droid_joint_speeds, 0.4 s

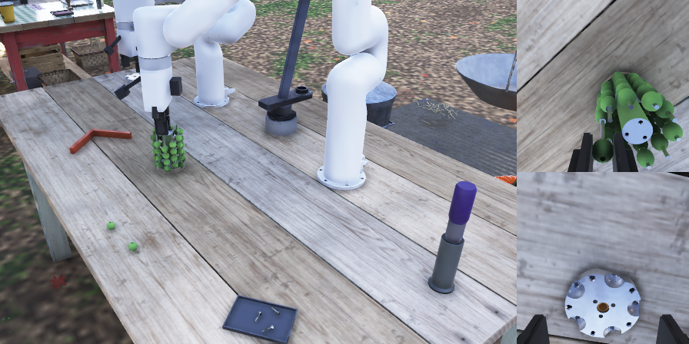R joints 25 -74 -89 134 -78 80 -33, 189 -719 58, 0 0 -100, 20 -98 0, 85. L joints 72 5 -33 126 3 50 -3, 417 39 147, 0 0 -100, -64 -77 0, 16. Camera 860 1068 644, -50 -70 -51, -81 59 0

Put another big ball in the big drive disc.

[0.00, 0.00, 0.00, 0.00, 0.00, 0.00, 0.00, 0.04, 0.00, 0.01, 0.00, -0.01, 0.01, -0.01, -0.01, 0.90]
